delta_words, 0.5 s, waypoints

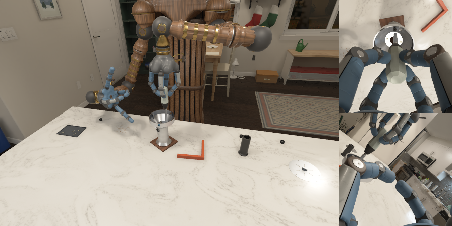R -248 406 825, 83 -23 -50, -52 0 -86, 9, tips 0 -14 162, 146 0 158, 0 14 162, -146 0 157. L -40 371 776, -3 100 -4, 98 2 -19, 27, tips 0 23 177, 21 -3 176, -4 -24 178, -25 3 178. Base. Camera 1434, -2 53 85, 100 5 0

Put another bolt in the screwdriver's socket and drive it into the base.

R left 1 away 1 open 1t500500500i499500500m500500500r501500500 L right 1 down 7 near 1 tipaway 0 close 15t500479488i473503482m504531480r531497480 B500500500
